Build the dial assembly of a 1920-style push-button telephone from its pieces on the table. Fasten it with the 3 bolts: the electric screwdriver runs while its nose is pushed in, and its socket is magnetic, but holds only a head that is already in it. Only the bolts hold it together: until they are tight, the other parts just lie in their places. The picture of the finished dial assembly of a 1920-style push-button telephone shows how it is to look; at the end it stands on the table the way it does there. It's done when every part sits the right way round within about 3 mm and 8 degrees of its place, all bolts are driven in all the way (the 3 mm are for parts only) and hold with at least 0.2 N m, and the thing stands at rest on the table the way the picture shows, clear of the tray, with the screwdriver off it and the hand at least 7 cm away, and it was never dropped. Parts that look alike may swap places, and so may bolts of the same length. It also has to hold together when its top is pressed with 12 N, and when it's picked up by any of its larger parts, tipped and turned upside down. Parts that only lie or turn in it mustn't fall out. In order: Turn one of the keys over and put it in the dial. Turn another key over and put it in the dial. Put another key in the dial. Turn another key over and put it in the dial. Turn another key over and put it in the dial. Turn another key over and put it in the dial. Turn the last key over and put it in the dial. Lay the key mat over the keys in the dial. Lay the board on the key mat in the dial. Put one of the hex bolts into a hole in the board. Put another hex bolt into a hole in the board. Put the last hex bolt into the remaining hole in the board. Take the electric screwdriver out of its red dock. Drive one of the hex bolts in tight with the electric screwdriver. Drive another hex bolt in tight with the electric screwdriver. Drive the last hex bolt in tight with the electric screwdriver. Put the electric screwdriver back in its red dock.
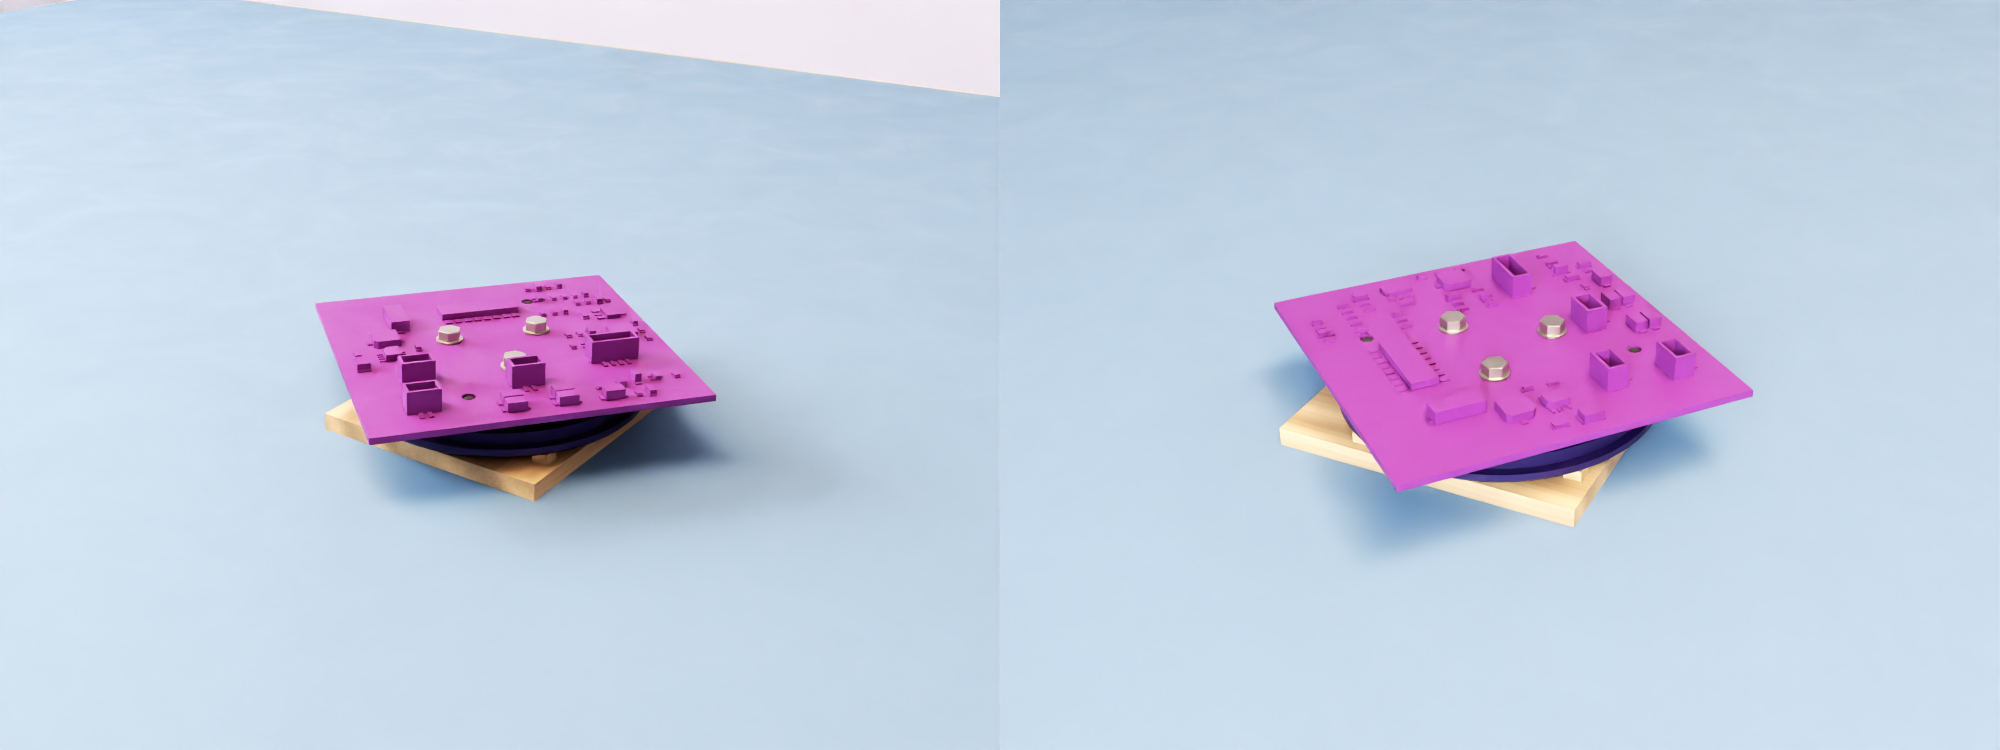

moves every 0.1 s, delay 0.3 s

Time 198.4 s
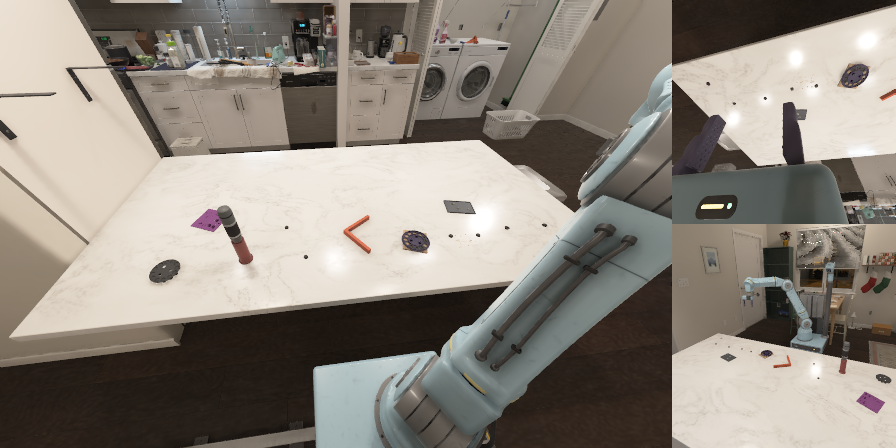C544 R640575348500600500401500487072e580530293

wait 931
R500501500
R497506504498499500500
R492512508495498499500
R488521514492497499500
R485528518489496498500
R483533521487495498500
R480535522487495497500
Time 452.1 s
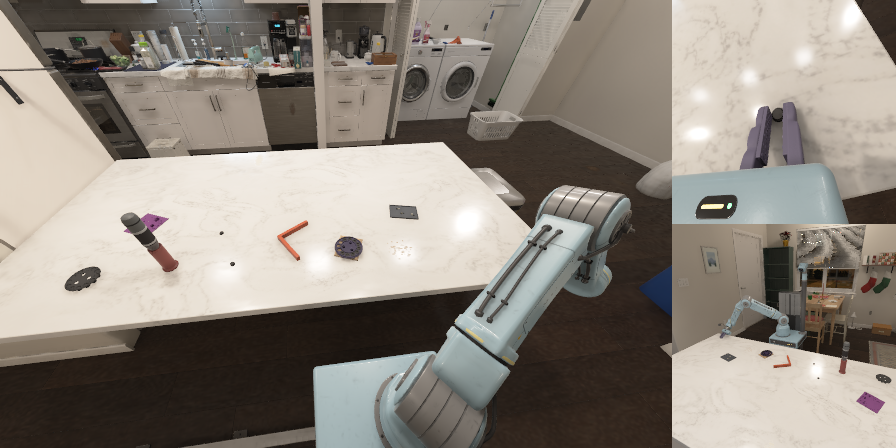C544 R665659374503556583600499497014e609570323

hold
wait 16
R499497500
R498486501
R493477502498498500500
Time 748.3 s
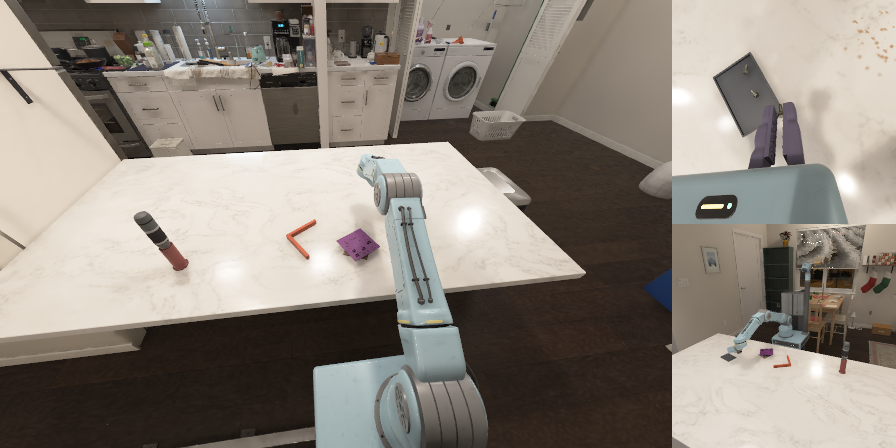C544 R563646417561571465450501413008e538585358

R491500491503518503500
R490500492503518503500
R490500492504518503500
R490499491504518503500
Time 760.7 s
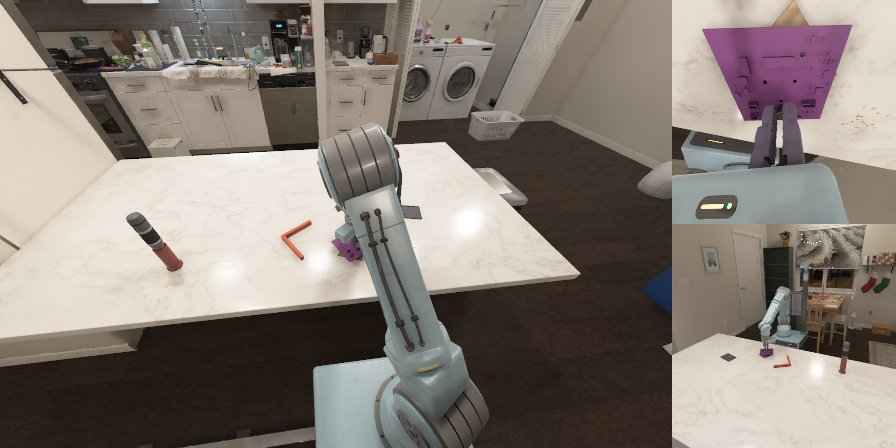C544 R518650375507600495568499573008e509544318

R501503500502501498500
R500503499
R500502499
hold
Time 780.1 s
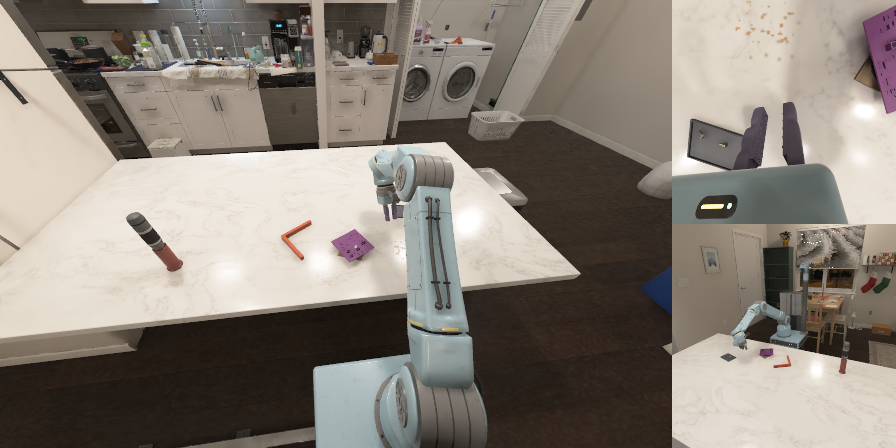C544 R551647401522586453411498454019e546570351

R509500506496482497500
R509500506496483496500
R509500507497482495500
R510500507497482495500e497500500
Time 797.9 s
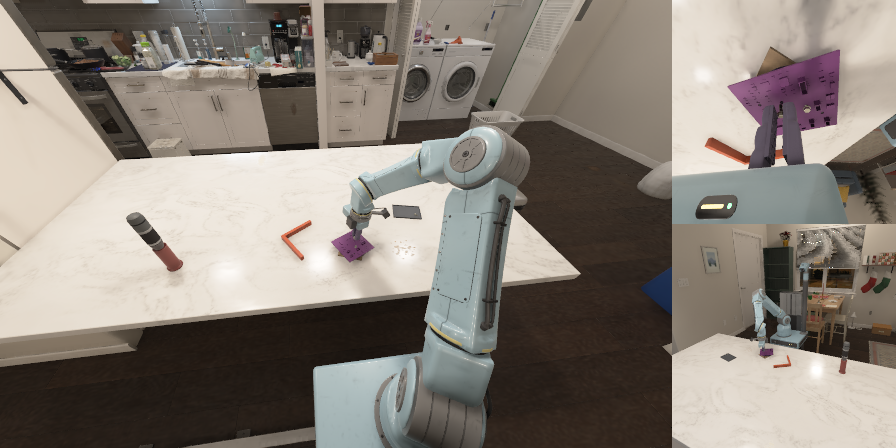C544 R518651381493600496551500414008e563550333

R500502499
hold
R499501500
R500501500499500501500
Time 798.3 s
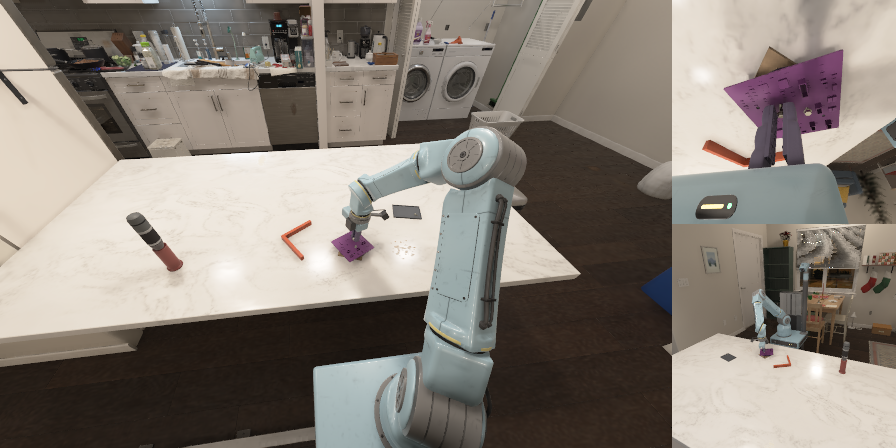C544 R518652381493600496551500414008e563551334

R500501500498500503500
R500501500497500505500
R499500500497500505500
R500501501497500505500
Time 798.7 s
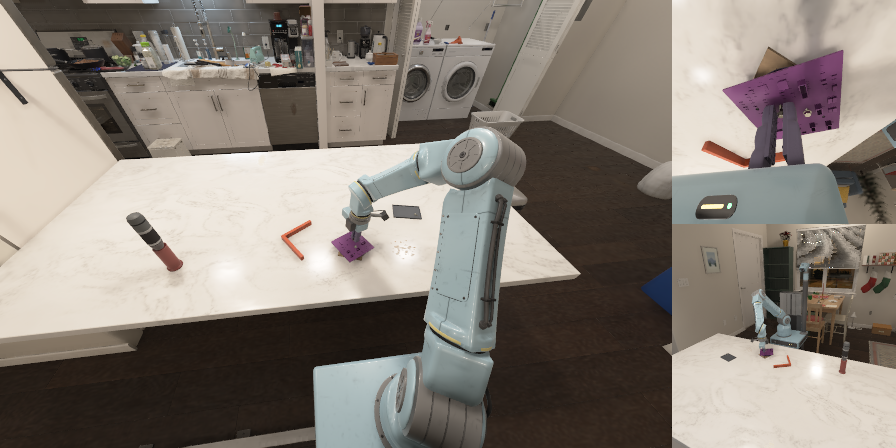C544 R518653381492600495551500414008e564551334

R501501501496500506500
R501501500496500507500
R501501500496500507500
R501502500496500506500
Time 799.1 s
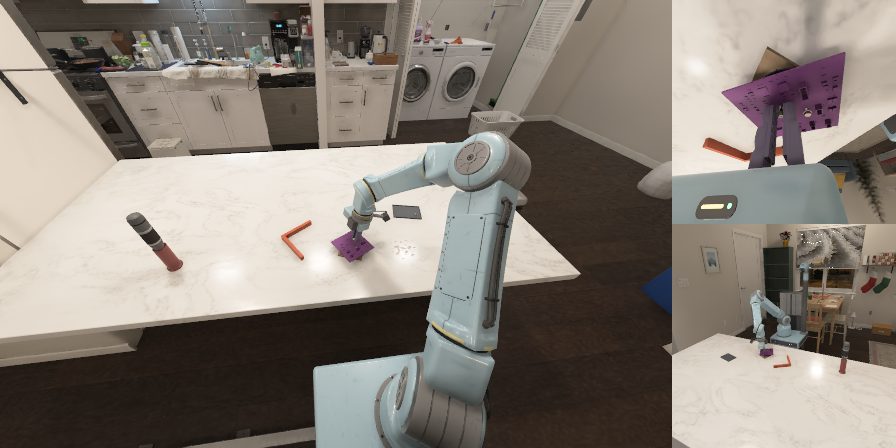C544 R518653381484598490551499414008e569555336

R500502500497500506500
R500502500
hold
hold
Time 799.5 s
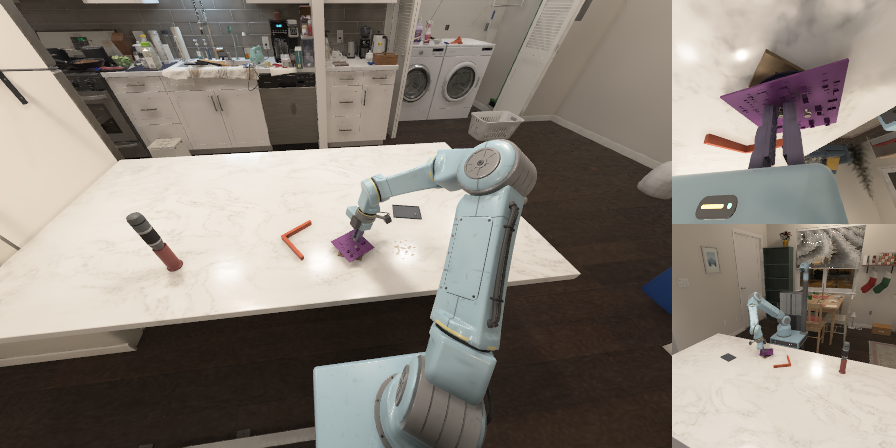C544 R518653381476596485551499414008e574558337

hold
hold
hold
hold
hold
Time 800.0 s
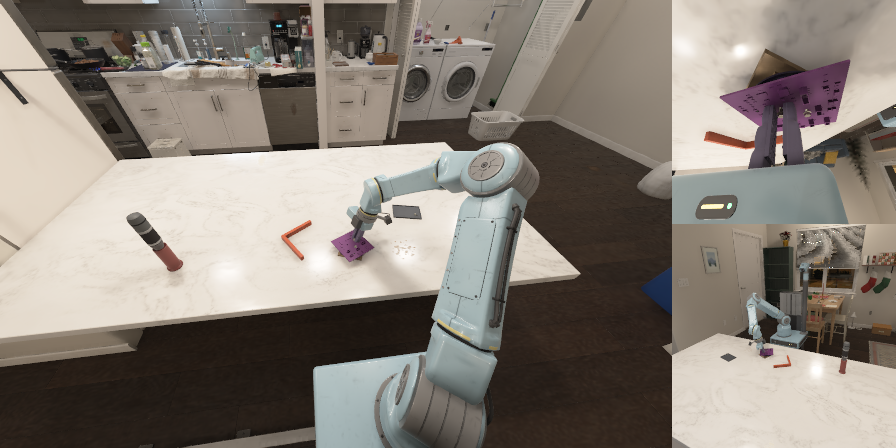C544 R518653381473595484551500414008e576559338

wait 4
R500502500500500500514
R500502500500500500505
hold
hold
R500501500
R501497499
R501491498
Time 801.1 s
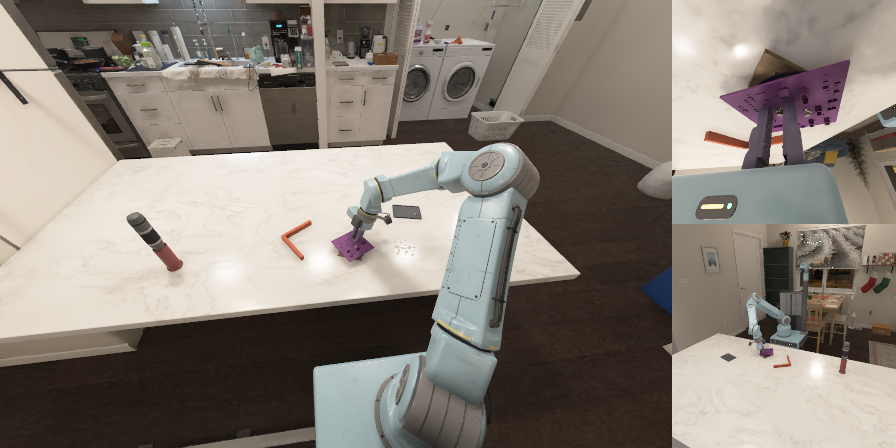C544 R518653381473595484551500414013e576559338

R500487499
R499486500
R500491500
hold
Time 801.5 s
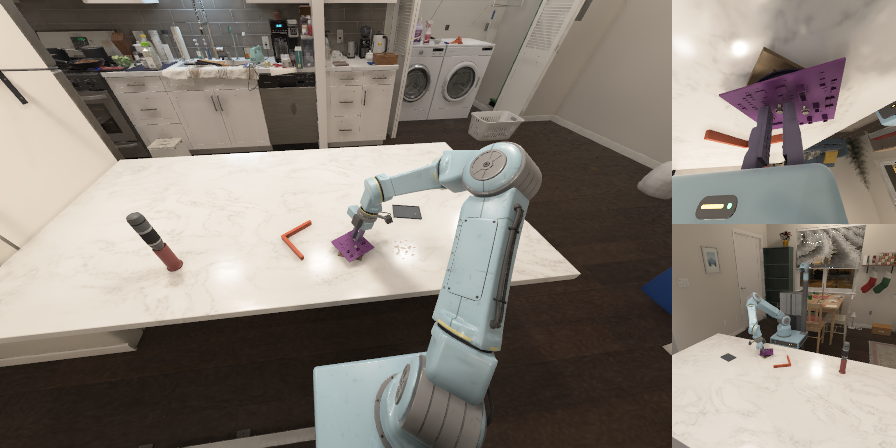C544 R519651380473595484551500414013e576557336

hold
hold
hold
hold
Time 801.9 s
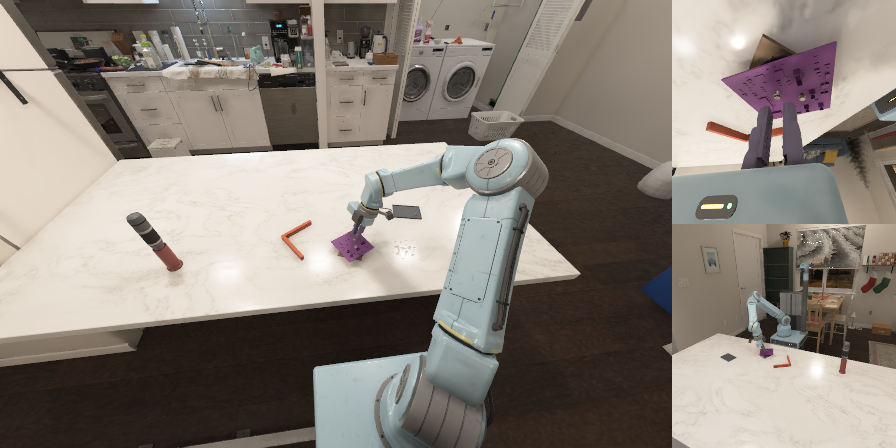C544 R519648380473595484551500414013e576556335

hold
hold
hold
hold
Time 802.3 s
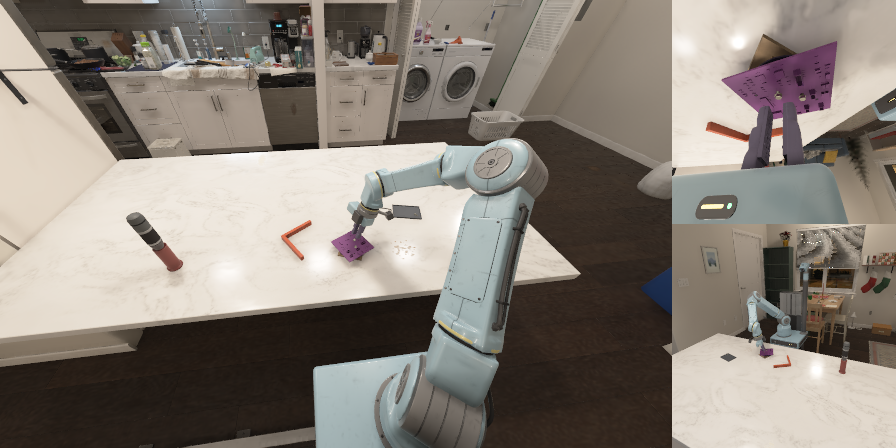C544 R519648380473595484551500414013e576556335

hold
hold
hold
hold
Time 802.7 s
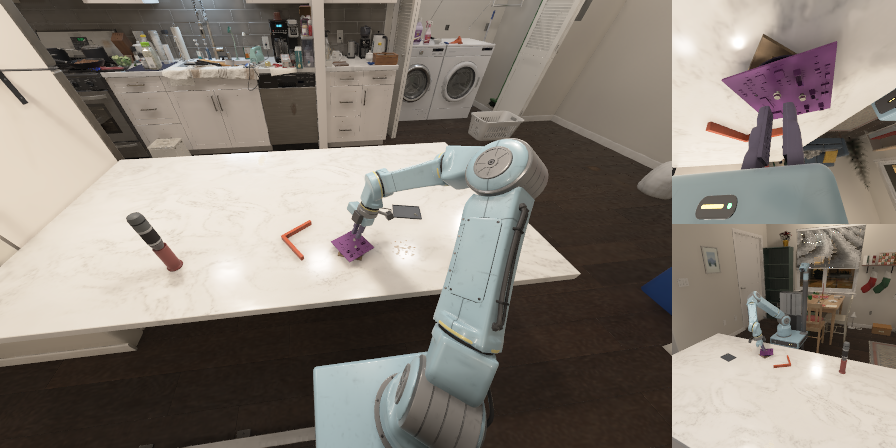C544 R519648380473595484551500414013e576556335

hold
hold
hold
hold
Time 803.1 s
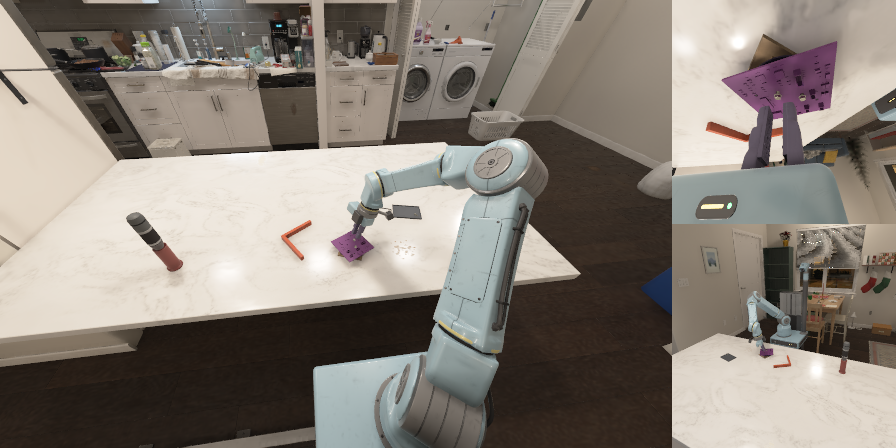C544 R519648380473595484551500414013e576556335

hold
hold
hold
hold
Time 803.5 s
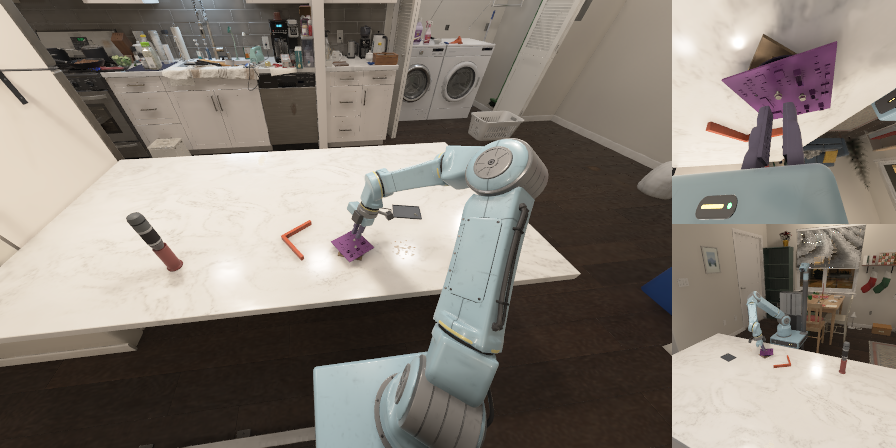C544 R519648380473595484551500414013e576556335

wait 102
R501499501500501499500
R507495506501505498500
R514493511502509497500
R521496516502513495500
R524501519502516493500
R527502520503517492500
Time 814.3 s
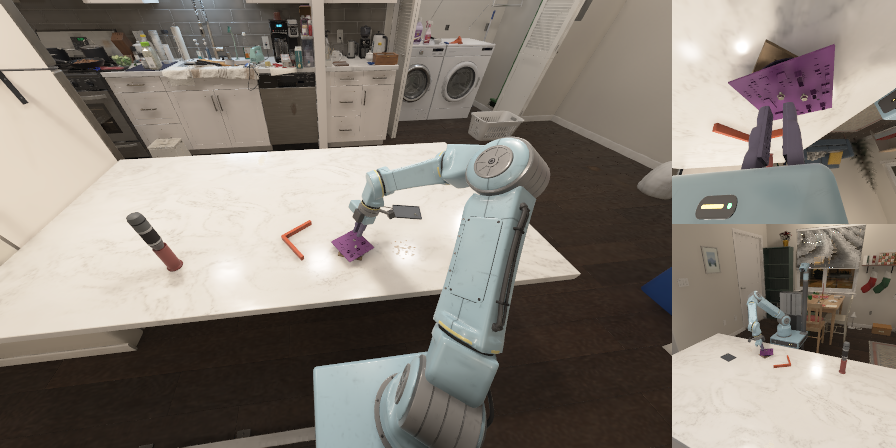C544 R522646383474596487545500410013e575554333

R529501519503517492500
R528500519502517492500e497500501
R527500519501517492500
R528500519500517492500
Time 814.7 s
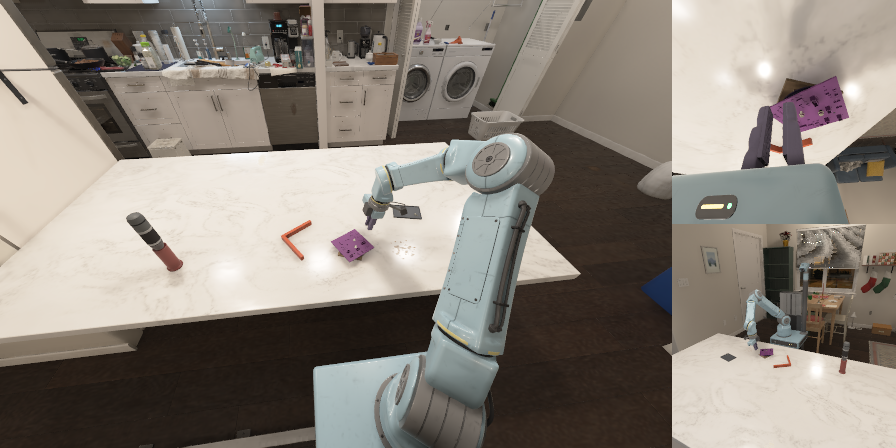C544 R533646392483598496521500402013e573552332

R527500518500516492506
R528501518500517492500
R528502518499517492500
R528502518498517492500
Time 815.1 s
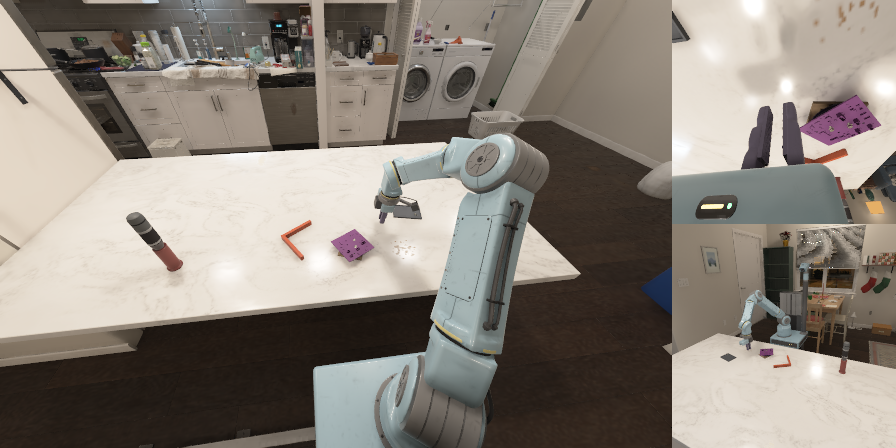C544 R545646400494600500495500400013e571553334

R527501517498517492500
R527500517498516492500
R527499518497516492500
R527500518496517493500
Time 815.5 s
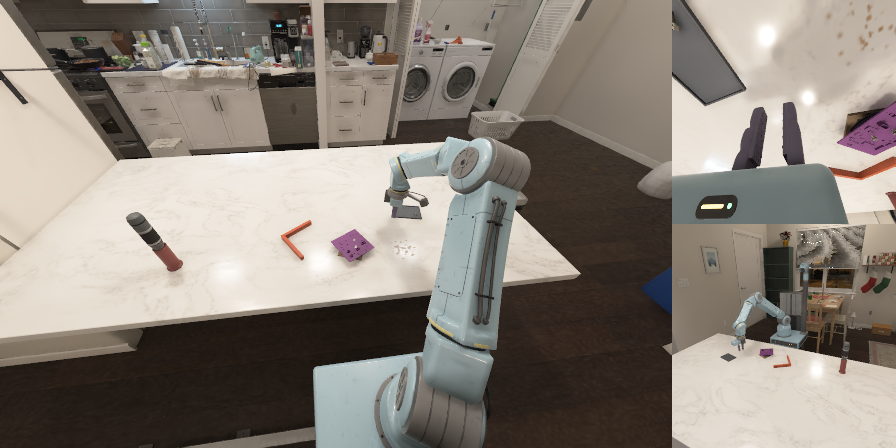C544 R558647408506600498468500405019e568557339

R527502517496517493500
R528504517496517493500
R525506517496516494500
R516512511497510496500
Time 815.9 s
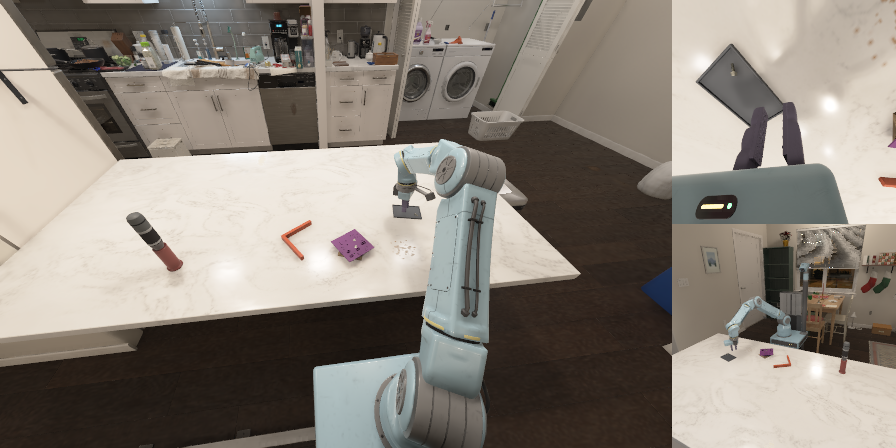C544 R570647416515598490445500416019e565566346

R507517505
R501512500
R501504499500500500500
hold
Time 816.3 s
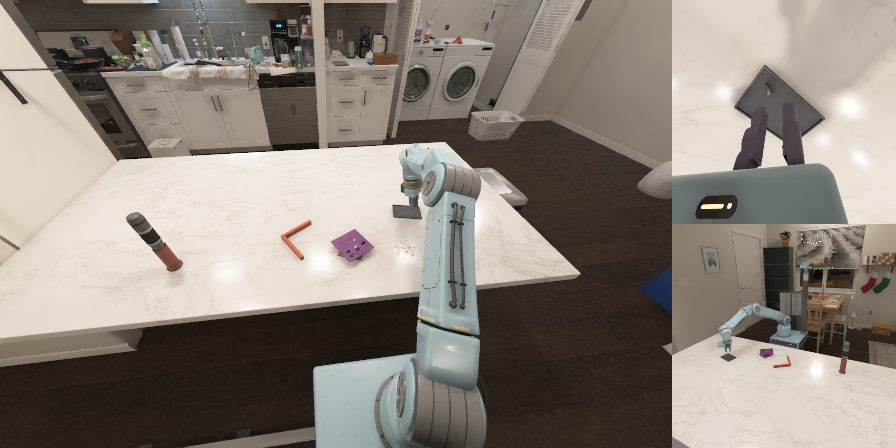C544 R577652421519597483433500426019e564577352

hold
hold
hold
hold
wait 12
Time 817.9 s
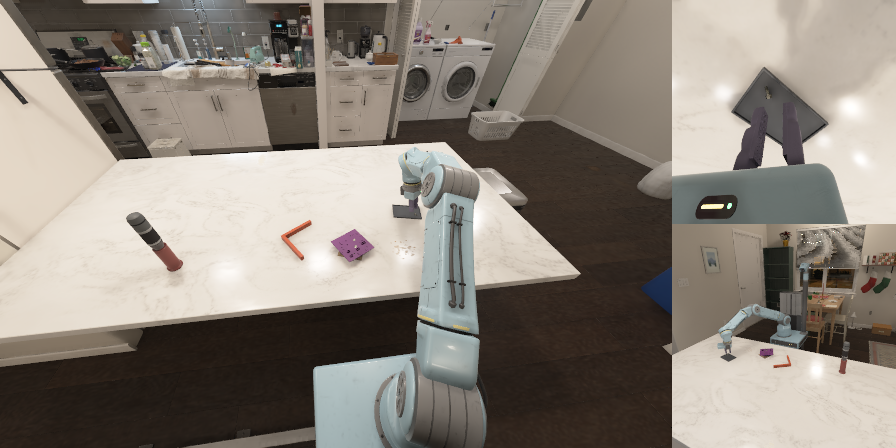C544 R577653421519597483433500426019e565577353

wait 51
R502502501500499500496
R508507501500496500500
R512511501500495500500
R510512500500496500500
R505511500500497500500
R502509500
R501506500
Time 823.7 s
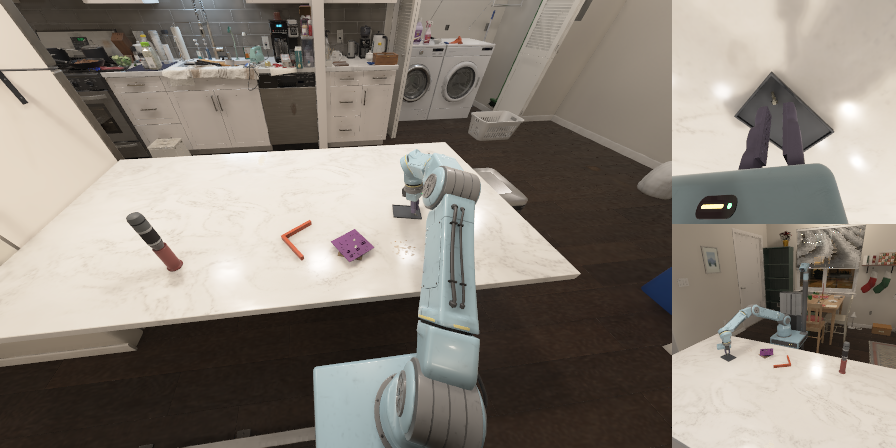C544 R581656421520597484437500423015e567580353

R501503500
hold
hold
R500500500500500500485
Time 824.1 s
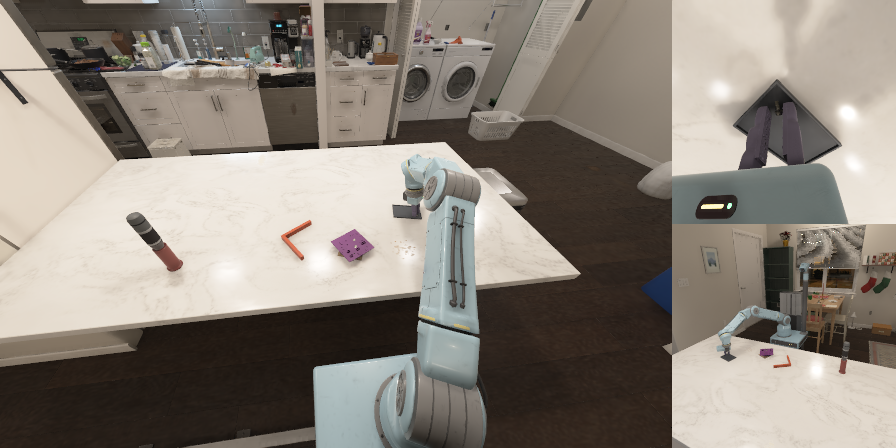C544 R582659421520597484438500421015e567581354

hold
hold
hold
hold
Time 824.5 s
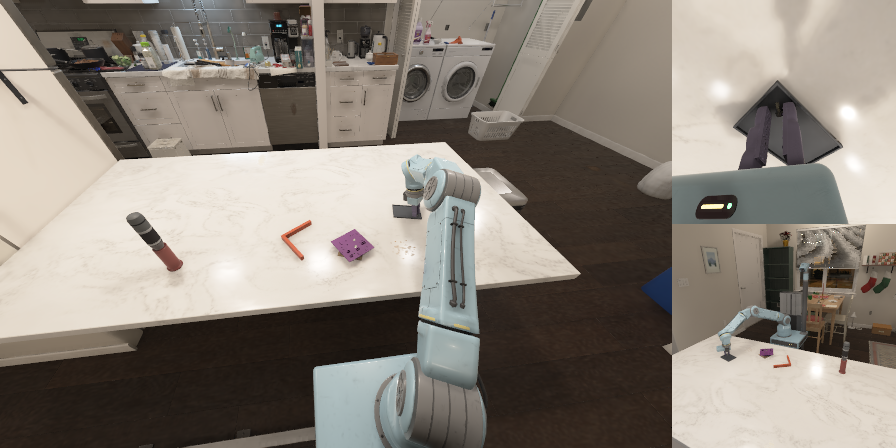C544 R582659421520597484438500421009e567581354

hold
hold
hold
hold
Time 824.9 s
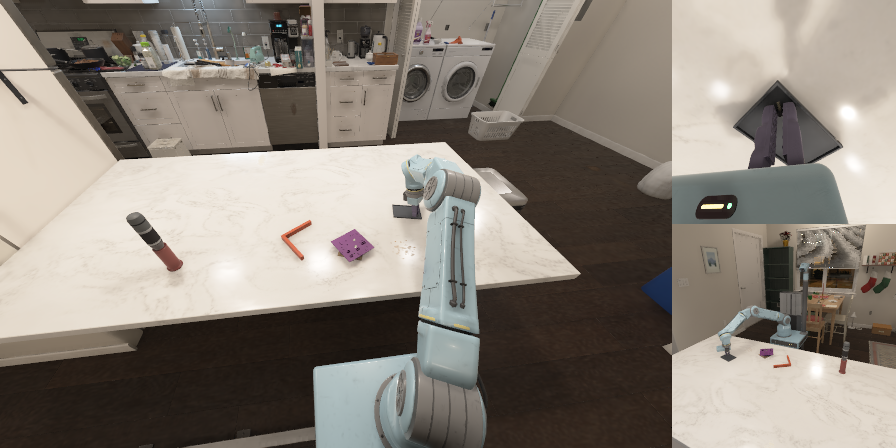C544 R582659421520597484438500421008e567581354

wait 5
R500499500500499500500
R500495500500495500500
R500492500500490500500
R501494499500486500500
R501498499500484500500
R501500500501483500500
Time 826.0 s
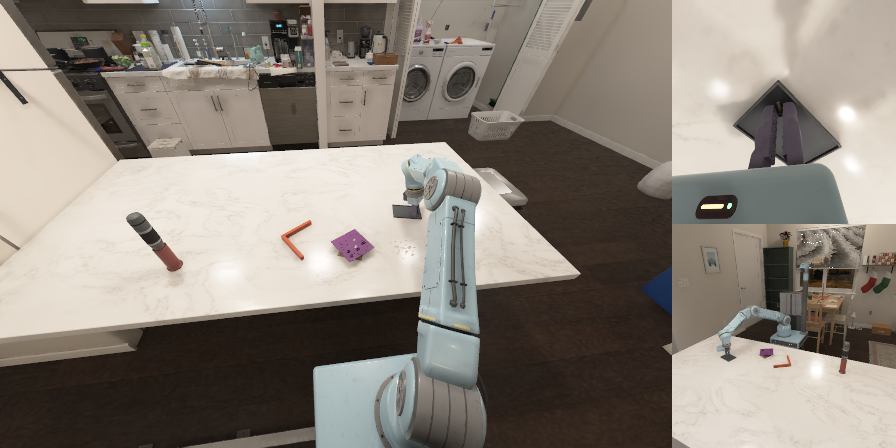C544 R582658421521597485443500418008e567579353

R501500501501483500500
R500500500500484500500
R500502500500487500500e506496496
R501504500500492500500
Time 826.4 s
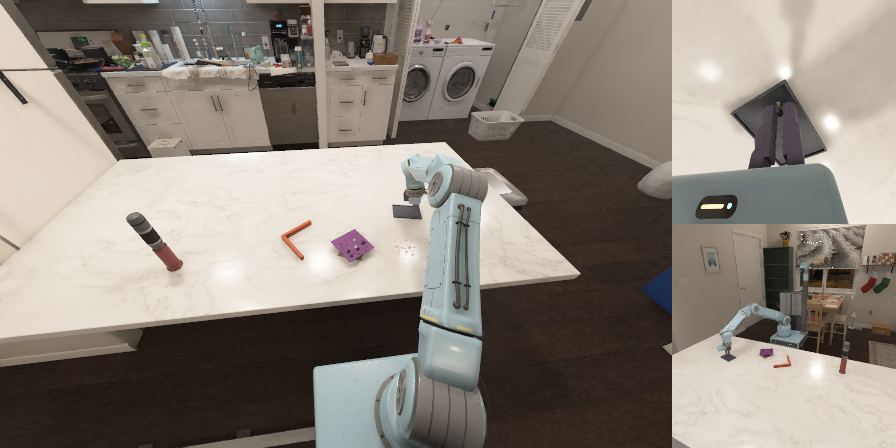C544 R582657421524597490461500408008e568576351

R500507500500496500514
R499505500500499500505
hold
hold
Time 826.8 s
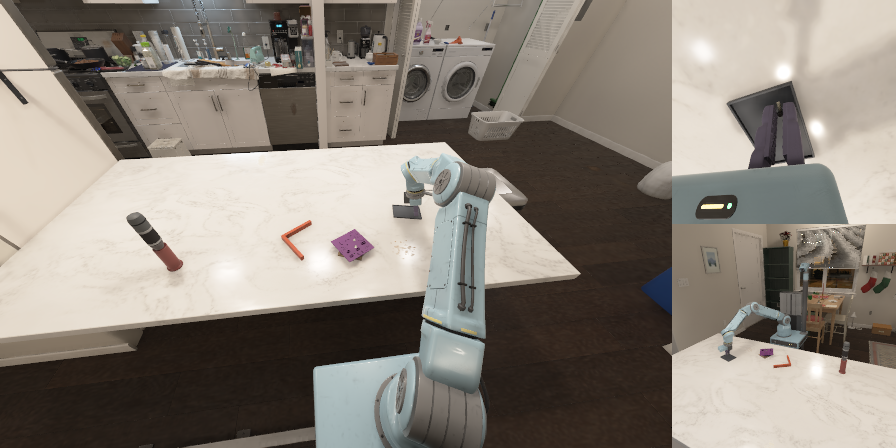C544 R582658421525597495480500402009e570575350

R500499500500500499500
R500494499499500496500
R499489498498500492500
R497491498498500488500
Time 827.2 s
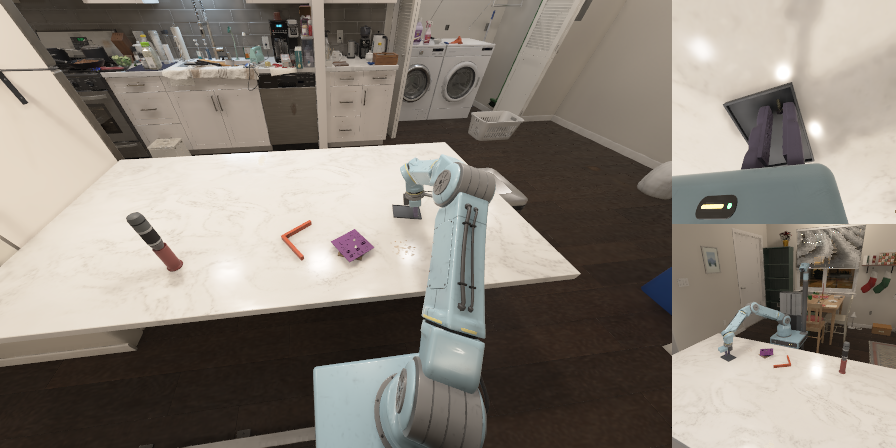C544 R582659421525597495481500402013e570575350

R497495498497500485500
R497497498496500484500
R497497498496500484506
R497497498496500483500
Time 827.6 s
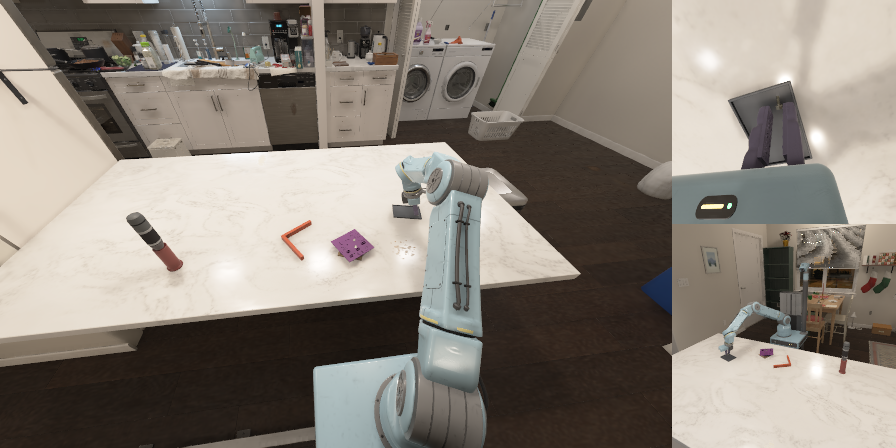C544 R582656420539592493481501402013e562573351

R497496499497500484500
R497496499497500484500
R497496498496500483500
R496496498496500484500
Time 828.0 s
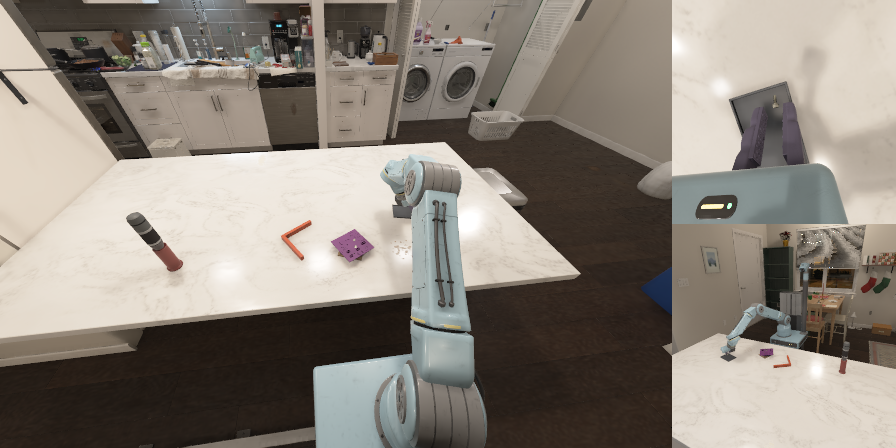C544 R580654420560579488481500402019e550576354

R497496499497500486500
R498498499498500489500
R499499499499500493500
hold
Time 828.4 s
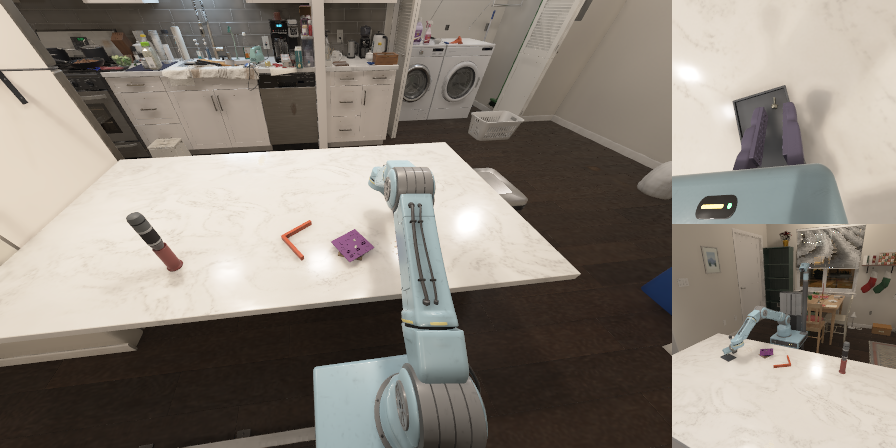C544 R579652419577562485481500402019e540581356

R500500500499500499500
hold
hold
hold
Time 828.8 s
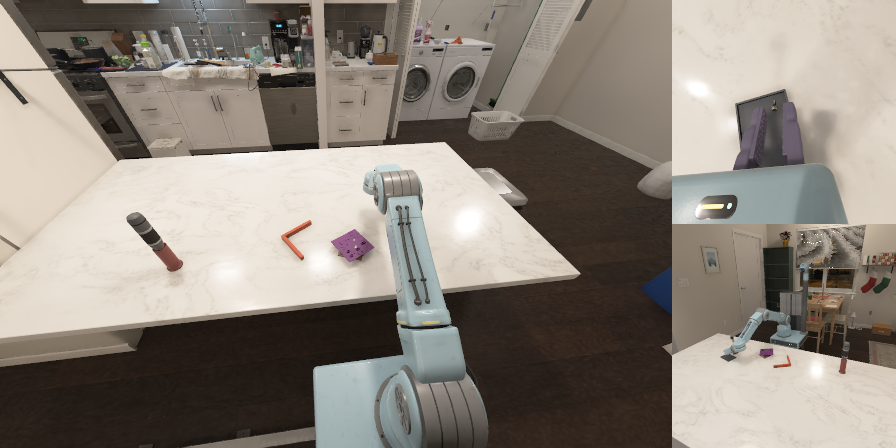C544 R579652419582555484481501402019e537583357

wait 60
R502502501500501500496
R507506503500503500500
R511510505500504500500
R510512504500504500500
R507512503500503500500
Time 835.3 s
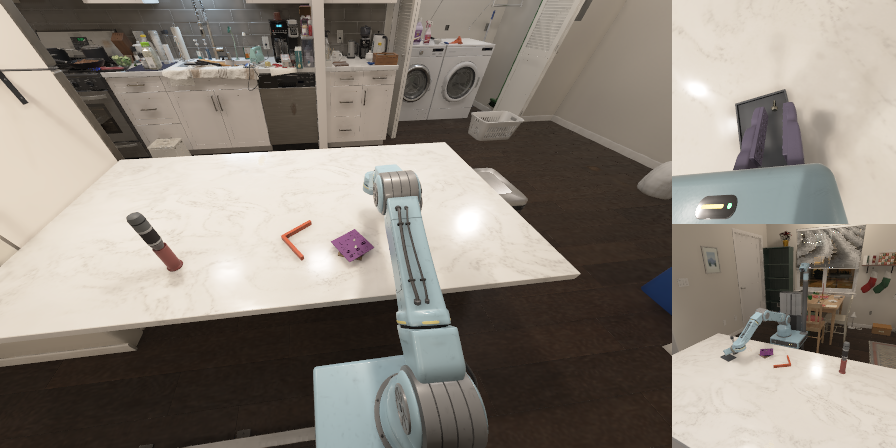C544 R579652419582554483480500402016e538585358

R504510502
R501507500
hold
hold
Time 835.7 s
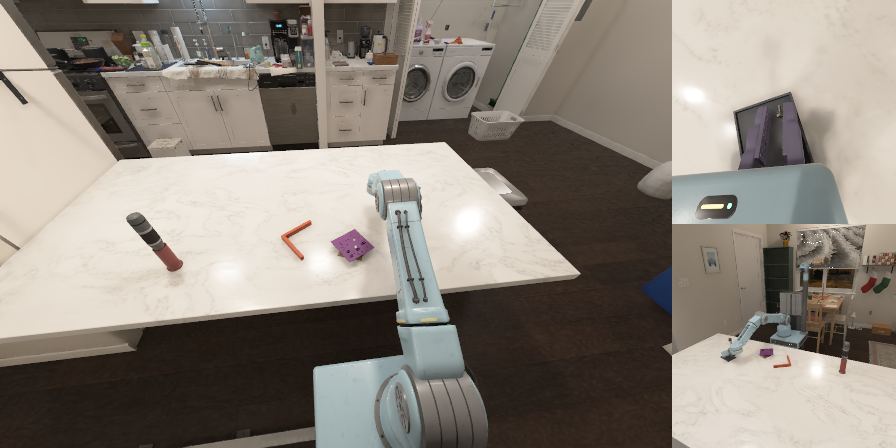C544 R583657421581554479475500403015e540591360

R500501500500500500485
hold
hold
hold
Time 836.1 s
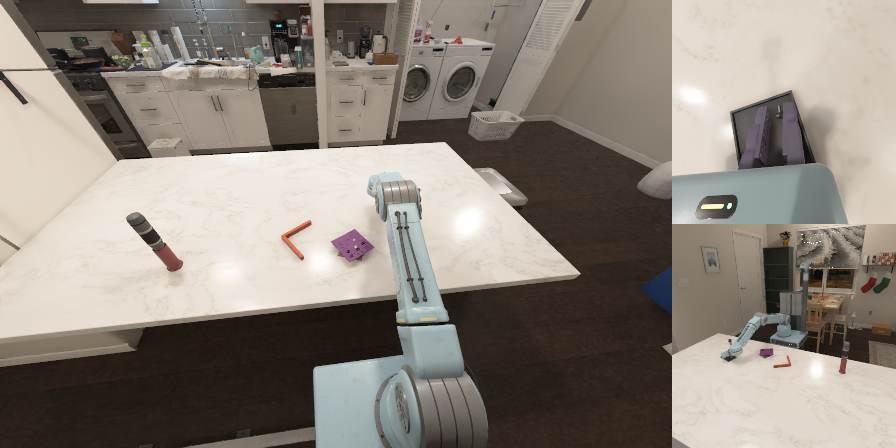C544 R583658421581554479475500403015e539592360

hold
hold
hold
hold
